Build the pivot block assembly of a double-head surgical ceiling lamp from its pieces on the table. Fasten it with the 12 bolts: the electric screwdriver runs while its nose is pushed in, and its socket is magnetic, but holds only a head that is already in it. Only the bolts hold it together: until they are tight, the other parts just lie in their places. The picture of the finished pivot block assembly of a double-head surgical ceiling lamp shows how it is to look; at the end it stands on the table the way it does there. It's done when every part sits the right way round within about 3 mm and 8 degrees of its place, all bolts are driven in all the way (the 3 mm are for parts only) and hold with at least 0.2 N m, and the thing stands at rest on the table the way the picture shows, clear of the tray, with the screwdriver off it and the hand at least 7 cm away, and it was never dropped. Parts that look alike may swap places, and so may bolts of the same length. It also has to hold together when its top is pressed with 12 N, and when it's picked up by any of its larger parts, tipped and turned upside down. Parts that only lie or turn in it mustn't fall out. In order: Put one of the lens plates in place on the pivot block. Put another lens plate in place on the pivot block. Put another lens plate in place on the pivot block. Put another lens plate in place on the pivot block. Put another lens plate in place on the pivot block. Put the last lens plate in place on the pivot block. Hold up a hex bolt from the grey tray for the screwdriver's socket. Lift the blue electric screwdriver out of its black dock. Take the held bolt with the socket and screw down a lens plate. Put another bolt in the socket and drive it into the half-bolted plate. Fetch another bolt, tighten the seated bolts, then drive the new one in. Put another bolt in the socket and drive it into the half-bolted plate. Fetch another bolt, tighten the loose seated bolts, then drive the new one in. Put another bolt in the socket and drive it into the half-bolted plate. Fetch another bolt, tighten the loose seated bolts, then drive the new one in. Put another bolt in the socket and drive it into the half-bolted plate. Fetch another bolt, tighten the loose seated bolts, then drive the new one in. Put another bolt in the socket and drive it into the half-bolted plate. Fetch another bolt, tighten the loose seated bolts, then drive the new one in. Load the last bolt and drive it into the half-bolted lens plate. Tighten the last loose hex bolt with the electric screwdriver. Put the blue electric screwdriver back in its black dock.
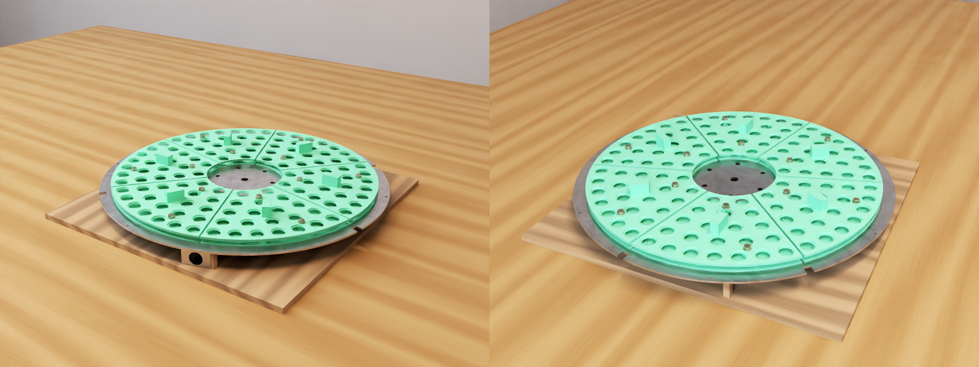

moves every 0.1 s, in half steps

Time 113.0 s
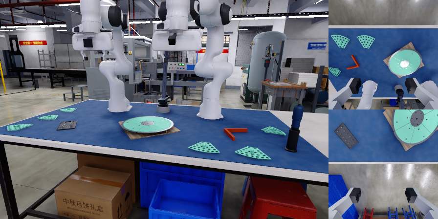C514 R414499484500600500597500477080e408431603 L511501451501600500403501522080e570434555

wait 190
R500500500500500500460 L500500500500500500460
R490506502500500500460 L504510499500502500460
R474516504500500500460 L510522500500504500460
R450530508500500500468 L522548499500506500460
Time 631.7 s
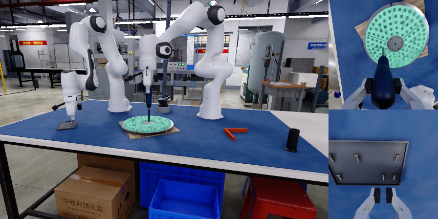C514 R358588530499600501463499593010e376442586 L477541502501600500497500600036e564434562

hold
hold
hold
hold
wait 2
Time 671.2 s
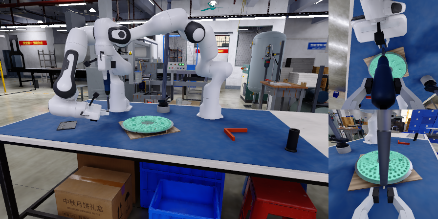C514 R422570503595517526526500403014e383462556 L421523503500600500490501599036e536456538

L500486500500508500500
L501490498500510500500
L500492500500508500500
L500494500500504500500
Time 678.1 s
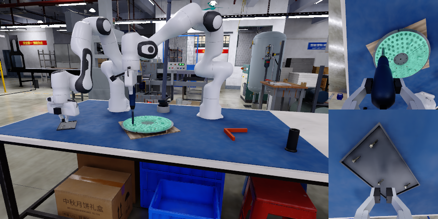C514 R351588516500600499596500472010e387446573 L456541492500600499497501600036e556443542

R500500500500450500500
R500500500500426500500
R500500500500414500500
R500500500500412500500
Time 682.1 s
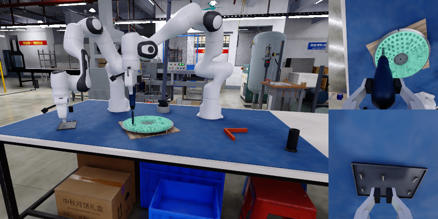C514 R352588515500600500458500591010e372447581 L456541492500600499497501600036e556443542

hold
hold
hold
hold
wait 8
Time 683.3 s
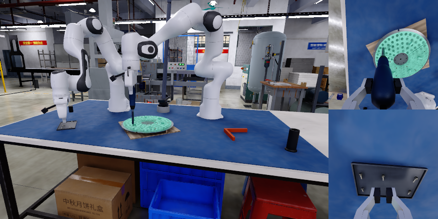C514 R352588515500600500458500591010e372447581 L456541492500600499497501600036e556443542

hold
hold
hold
hold
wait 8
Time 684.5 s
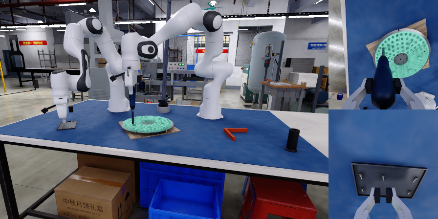C514 R352588515500600500458500591010e372447581 L456541492500600499497501600036e556443542

hold
hold
hold
hold
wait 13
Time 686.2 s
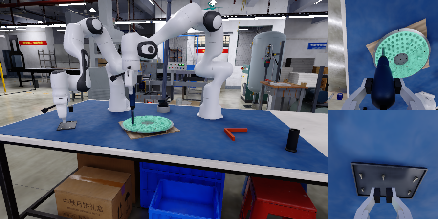C514 R352588515500600500458500591010e372447581 L456541492500600499497501600036e556443542

hold
hold
R500504502 L500502500
R500512502500502500500 L500506500
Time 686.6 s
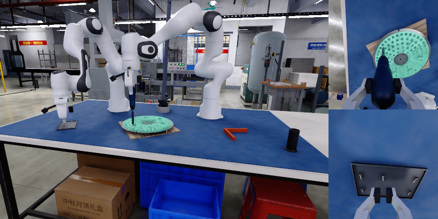C514 R352588516500600500458500591010e371447581 L456541492500600499497501600036e556443542

R502518501 L500508500
R502518500 L500506500
R500516500500502500500 L500504500
R500514500 L500502500
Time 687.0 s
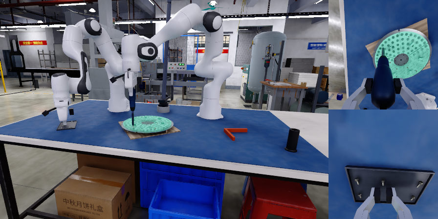C514 R352592516500600501459500591010e370449579 L456543492500600499497501600036e555443541

R500510500 L500502500
R500508500 L502502500
R500506500 L502502500
R500506500 L500502500
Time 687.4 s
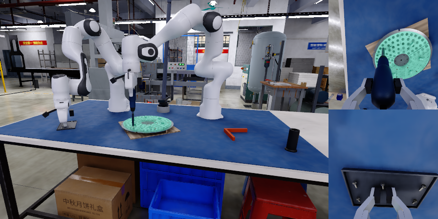C514 R352594516500600501459499591010e369451578 L457544492500600499497501600036e555444541

hold
L500500500
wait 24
R500500500500500500503
R500502500500500500503
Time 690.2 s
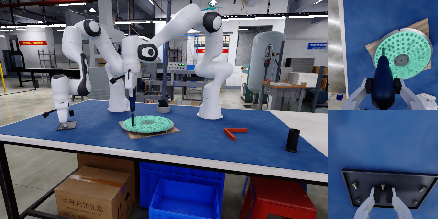C514 R352594516500600501459499591011e369451577 L457544492500600499497501600036e555444541

R500502500500500500496 L501500498
R500502498 L501502498
R498500499 L500504500
R498502499
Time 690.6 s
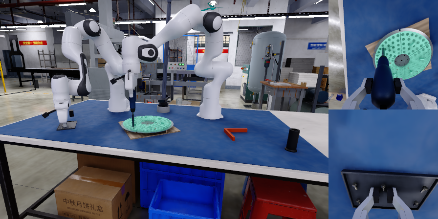C514 R352594515500600501459499591013e369451577 L457545492500600499497501600036e555444540

R496502499 L500502500
L500502500
R500502500500500500514 L500498500
R500500500500500500506
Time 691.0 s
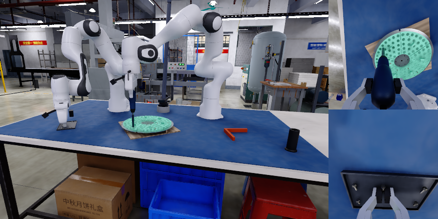C514 R352594515500600501459499591004e369451577 L457545492500600499497501600036e555444540

L500496500
hold
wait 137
R500500500500500500487
L500500500
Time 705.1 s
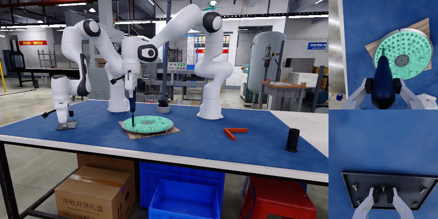C514 R351594515500600501459500591013e369451577 L457545492500600499497501600036e555444540

L500502500
L500502500
L500502500
hold
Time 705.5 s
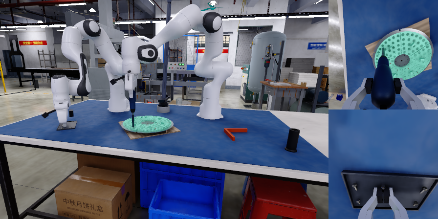C514 R351594515500600501459500591002e369451577 L457545492500600499497501600036e555444540

hold
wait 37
R500496500
R500486500 L500504500
R500474500 L500506500
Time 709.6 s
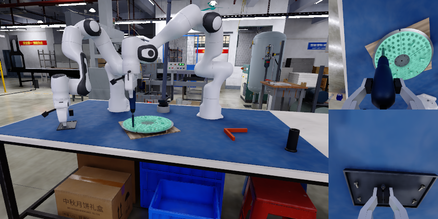C514 R352592515500600500459500591002e369451578 L457545492500600499497501600036e555444540

R500470500 L500508500
R500474500500506500500
R500486500500520500500 L500506502
R498496500502540500500 L502506501
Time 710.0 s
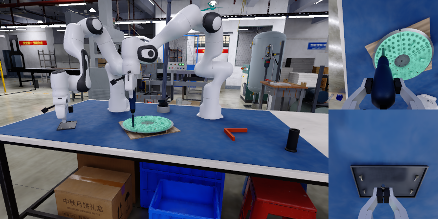C514 R352588515500600501470500595002e372447581 L457546492500600499497501600036e555444540

R500500500502564500500
R500498498500580500500 L500508500
R500500500500586502500
R500500500500586502500
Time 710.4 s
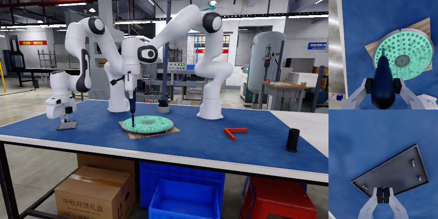C514 R351588515501600501522499598002e375447579 L457546492500600499497501600036e555444540

R502500500500586502500
R500500500500588500500
R500500500500588500500
R500500500500586500500
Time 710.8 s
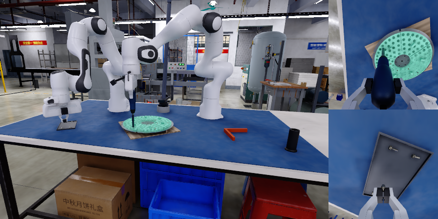C514 R351588515501600500583499556002e379446576 L457546492500600499497501600036e555444540

R502500500502586501500
R500500500502588501500
R500500498500588502500
R500500500500580500500 L500506502
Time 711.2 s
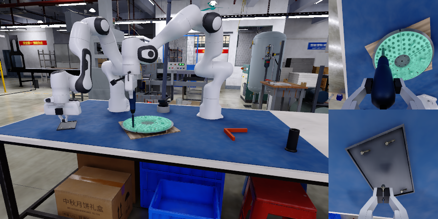C514 R351588515500600500600499492002e384446574 L457546492500600499497501600036e555444540

R500500500500562500500
R502498500502542500500
R508496500506522499500 L500506500
R518490498510510498500
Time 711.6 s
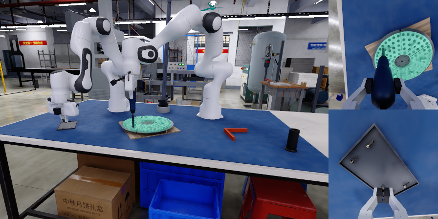C514 R352588515501600501594499465002e387446573 L457546492500600499497501600036e555444540

R530482497517512494500
R542476494522516490500
R548476493526518490500
R552478494528520487500
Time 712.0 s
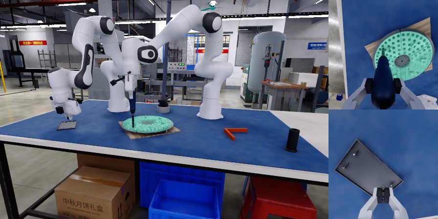C514 R361583514509598517588500453002e391444574 L457546492500600499497501600036e555444540

R552482494527520485500
R551486492527520483500
R550490492526520481500
R549490490524520482500
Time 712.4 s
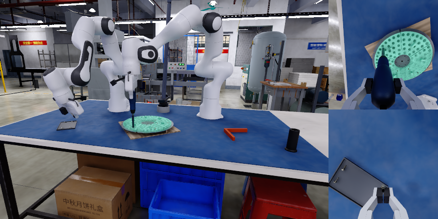C514 R372580512525591533580500440002e392446571 L457546492500600499497501600036e555444540

R551492490524522482500
R553490489524522480500
R551492492523520478500
R549490490521520476500
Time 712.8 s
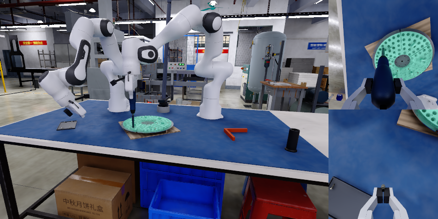C514 R383578510543580542569501428002e391449566 L457546492500600499497501600036e555444540

R549492490519522477500
R549490490519522477500
R551490490519522475500
R553490489518522473500
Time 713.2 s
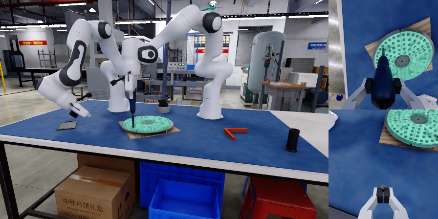C514 R394575507562565543556501417002e389453562 L457546492500600499497501600036e555444540

R551490490516522473500
R549492488514522474500
R549492488514522472500
R549490488513524470500
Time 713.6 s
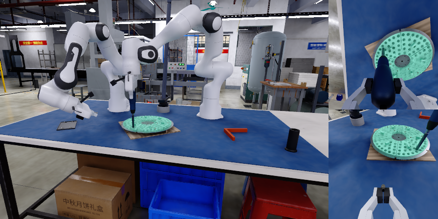C514 R405573505580547538543501410002e386457559 L457546492500600499497501600036e555444540

R549490488511524470500
R549490488510522473500
R547490491510518473500
R544492495508514475500
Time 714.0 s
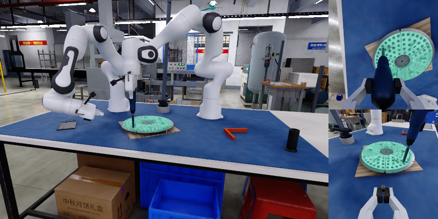C514 R415571502592528529530501404002e384460557 L457546492500600499497501600036e555444540

R540494503505510480500
R532496505504506485500
R522496505503502489500
R512498505
